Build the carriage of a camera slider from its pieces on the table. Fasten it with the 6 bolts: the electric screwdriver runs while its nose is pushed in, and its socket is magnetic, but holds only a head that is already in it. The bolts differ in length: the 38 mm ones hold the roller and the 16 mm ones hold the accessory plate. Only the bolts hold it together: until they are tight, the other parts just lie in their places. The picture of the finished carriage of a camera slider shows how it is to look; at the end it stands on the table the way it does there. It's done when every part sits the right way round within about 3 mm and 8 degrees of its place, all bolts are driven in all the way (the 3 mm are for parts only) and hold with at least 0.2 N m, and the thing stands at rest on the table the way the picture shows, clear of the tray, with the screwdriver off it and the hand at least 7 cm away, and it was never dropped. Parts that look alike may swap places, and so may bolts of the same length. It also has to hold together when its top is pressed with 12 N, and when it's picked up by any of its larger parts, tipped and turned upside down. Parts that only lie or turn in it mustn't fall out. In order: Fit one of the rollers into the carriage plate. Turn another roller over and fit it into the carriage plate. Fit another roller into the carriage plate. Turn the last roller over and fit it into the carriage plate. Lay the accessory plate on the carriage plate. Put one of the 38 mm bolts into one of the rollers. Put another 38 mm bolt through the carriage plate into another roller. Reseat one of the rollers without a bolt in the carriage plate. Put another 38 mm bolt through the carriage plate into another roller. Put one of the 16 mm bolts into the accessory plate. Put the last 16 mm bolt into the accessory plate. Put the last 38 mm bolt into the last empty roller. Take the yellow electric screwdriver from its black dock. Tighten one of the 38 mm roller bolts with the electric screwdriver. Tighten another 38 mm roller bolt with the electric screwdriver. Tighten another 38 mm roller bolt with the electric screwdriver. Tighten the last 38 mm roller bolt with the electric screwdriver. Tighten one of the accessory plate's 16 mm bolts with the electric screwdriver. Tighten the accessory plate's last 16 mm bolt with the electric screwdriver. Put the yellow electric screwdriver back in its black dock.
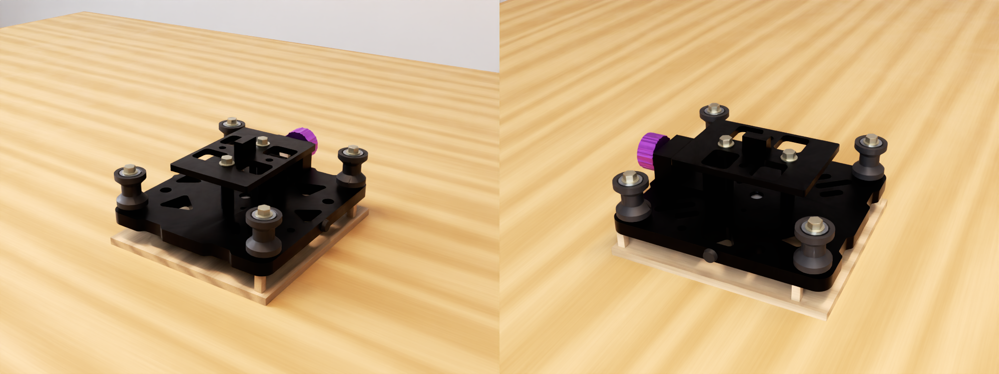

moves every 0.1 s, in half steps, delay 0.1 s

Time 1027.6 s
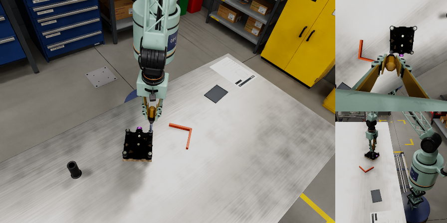C550 R500704414499600504400499509032e501509451

hold
hold
hold
hold
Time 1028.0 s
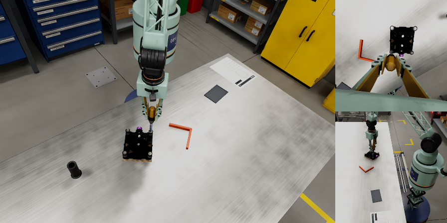C550 R500704414499600504400499508032e501509451

hold
hold
hold
hold
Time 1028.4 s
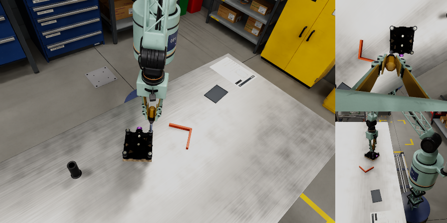C550 R500704414499600504400499509032e501509451

hold
hold
hold
hold
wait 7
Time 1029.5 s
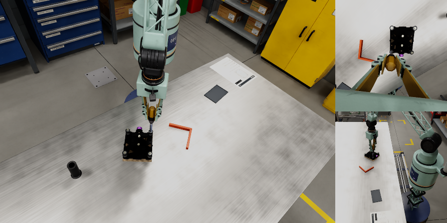C550 R500704414499600504400499509032e501509451

hold
hold
hold
hold
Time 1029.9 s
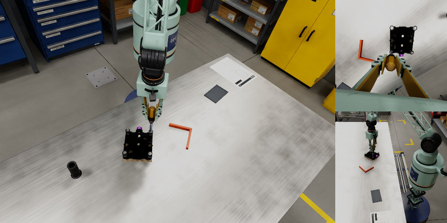C550 R500704414499600504400499509032e501509451

hold
hold
hold
hold
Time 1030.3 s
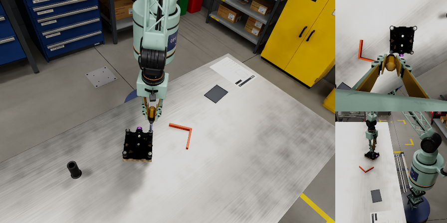C550 R500704414499600504400499509032e501509451

hold
hold
hold
hold
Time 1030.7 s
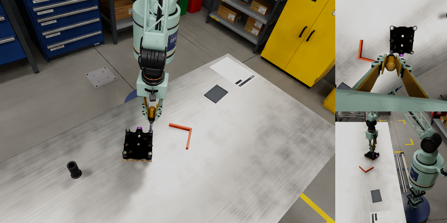C550 R500704414499600505400499509032e501509451

hold
hold
hold
hold
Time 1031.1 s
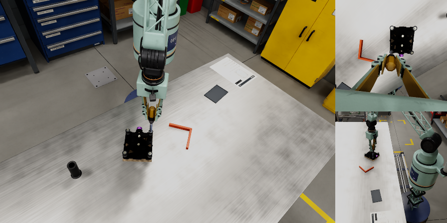C550 R500704414499600504400499509032e501509451

hold
hold
hold
hold
hold
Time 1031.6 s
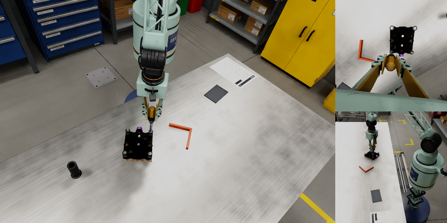C550 R500704414499600504400499509032e501509451

hold
hold
R501502502
R501494502
R500486500
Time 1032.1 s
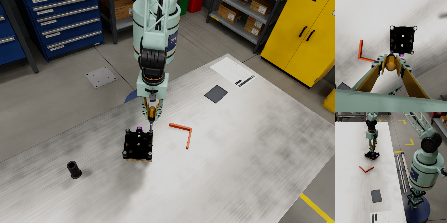C550 R501704414499600504400499509032e501508451

R500476500
R494466500
R479466501
R460474500
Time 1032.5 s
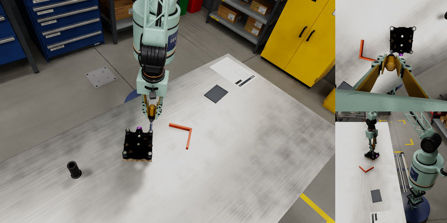C550 R500700414499600504400499509032e501505454

R435482498500500500500
R418484498
R414488498
R418494496501498502500
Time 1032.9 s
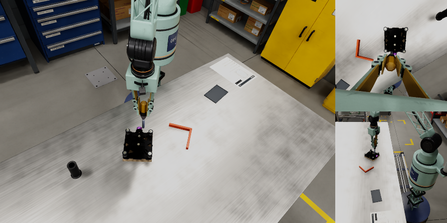C550 R488696414500600504400499509032e492502457

R423500499501500502500
R435506498
R460512500
R485514499
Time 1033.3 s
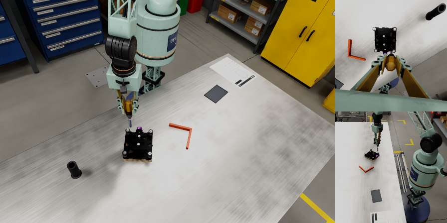C550 R473695414501600505400500509032e480504458

R498510501
hold
hold
hold
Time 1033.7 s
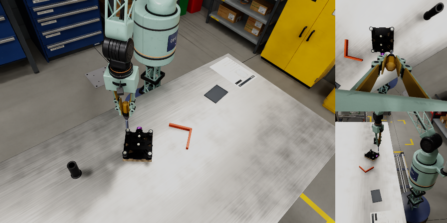C550 R470698414499600504400499509032e479505457

hold
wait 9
R500500500
R500504500
R500506500
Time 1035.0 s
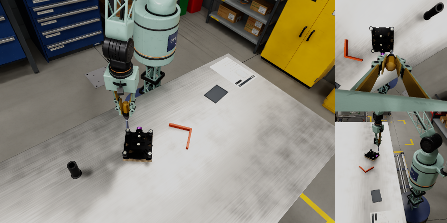C550 R471698414499600504400499509032e479505457

R500508500
R500506500
R500508500
R500506500
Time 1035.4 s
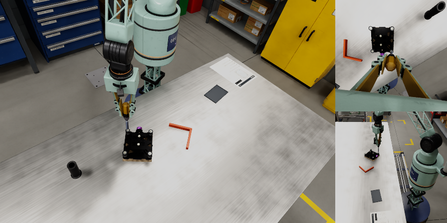C550 R471700414499600505400499509032e479507456

R500508500
R500508500
R500508500
R500508500
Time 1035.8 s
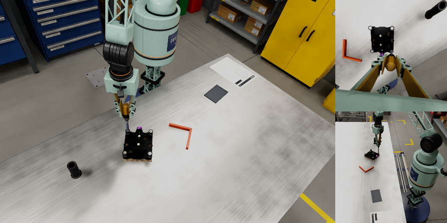C550 R471701414500600505400499509032e479508455

hold
R503506501500500500500
hold
R500506500
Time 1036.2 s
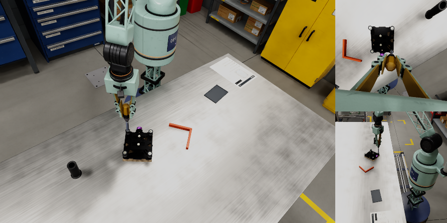C550 R471702414499600505400499509032e479508454

R501502502
R500506500
hold
R501506502
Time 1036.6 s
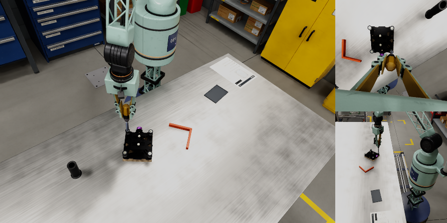C550 R471702414499600505400499509032e479509454

R501506502
hold
R500506500
hold
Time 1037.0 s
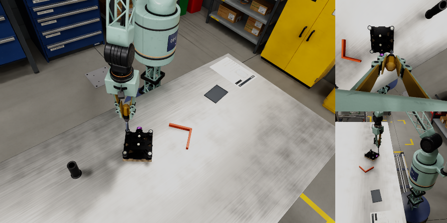C550 R471703414499600505400499509032e479509454

hold
hold
R501506502
hold
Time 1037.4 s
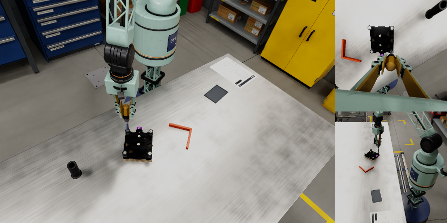C550 R471703414499600505400499509032e479509454

R501506502
hold
R501508502
hold
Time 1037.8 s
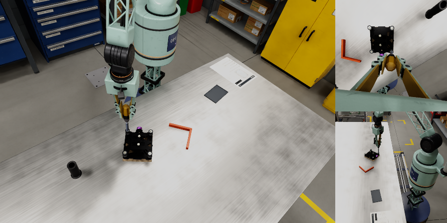C550 R471703414499600505400499509032e479509454

hold
R501506502
hold
hold
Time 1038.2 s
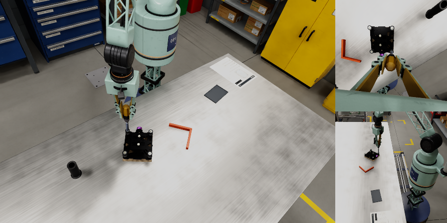C550 R471703414499600504400499509032e479509453

R500504500
hold
R500506500
hold
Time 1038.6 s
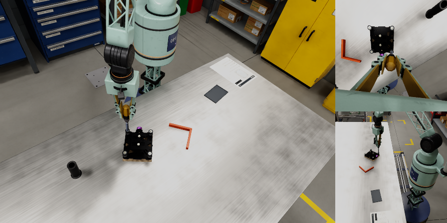C550 R471703414499600505400499509032e479510453

hold
R501506502
hold
hold
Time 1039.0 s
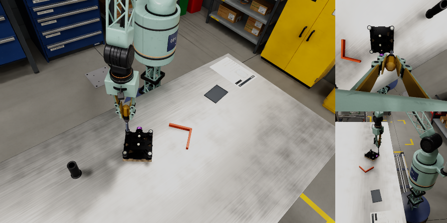C550 R471704414499600505400499509032e479510453

R501506502
hold
hold
R500506500
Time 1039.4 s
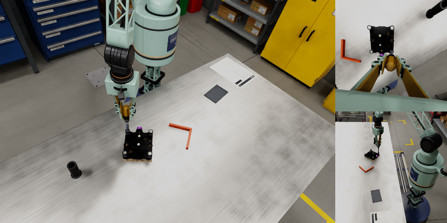C550 R471704414499600505400499509032e479510453

hold
hold
R501506502
hold
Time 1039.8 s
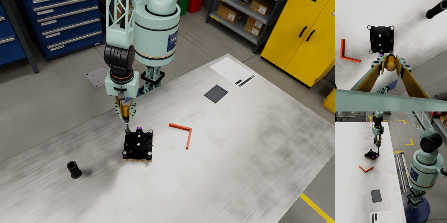C550 R471704414499600504400499508033e479510453

hold
hold
R501506502
hold
hold
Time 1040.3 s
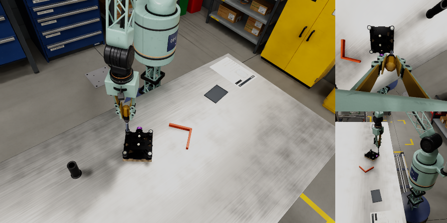C550 R471705414499600504400499509033e479510453

hold
hold
hold
hold
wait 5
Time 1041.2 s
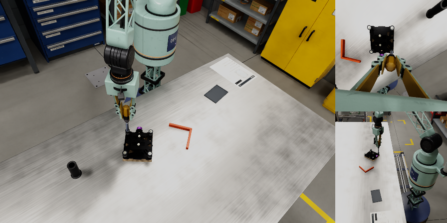C550 R471705414499600504400499509032e479510453

hold
R503508501
R503506501
hold
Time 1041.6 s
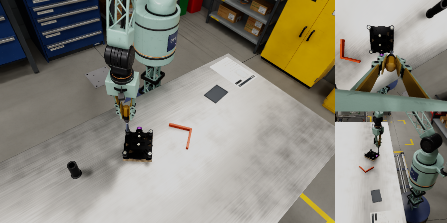C550 R471705414499600505400498509032e479511453

hold
R500504500
hold
hold
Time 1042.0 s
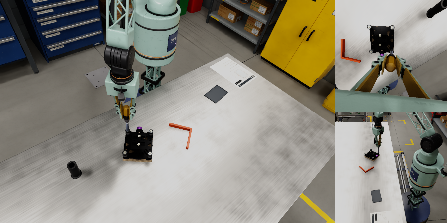C550 R471705414499600505400499509032e479511453

hold
hold
hold
hold
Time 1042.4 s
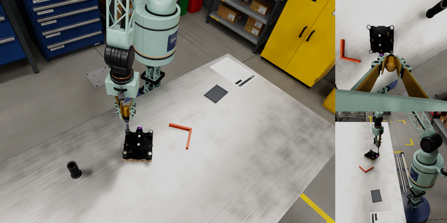C550 R471705414499600505400498509032e479511453

hold
hold
hold
hold
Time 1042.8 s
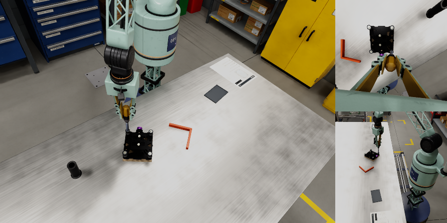C550 R471705414499600505400499509032e479511453

hold
hold
hold
hold
hold
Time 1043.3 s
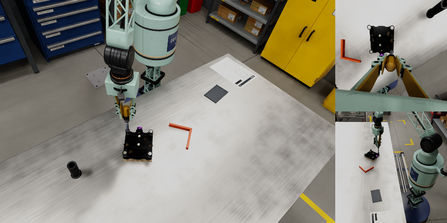C550 R471705414499600505400499509032e479511453

hold
hold
hold
hold
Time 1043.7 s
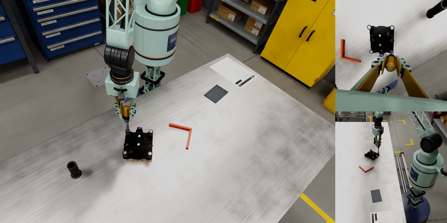C550 R471705414499600505400499509032e479511453

hold
hold
hold
hold
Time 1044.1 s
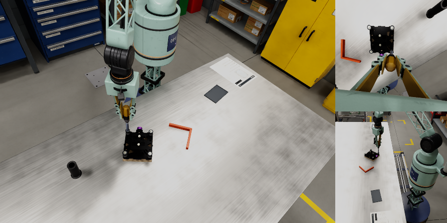C550 R471705414499600505400499509032e479511453

hold
hold
hold
hold
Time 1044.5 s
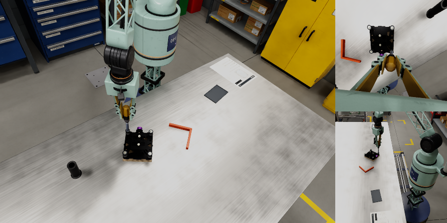C550 R471705414500600505400499509032e479511453

hold
hold
hold
hold
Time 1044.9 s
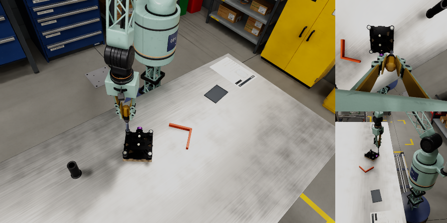C550 R471705414499600505400499509032e479511453

hold
R501506502
hold
hold
R500504500
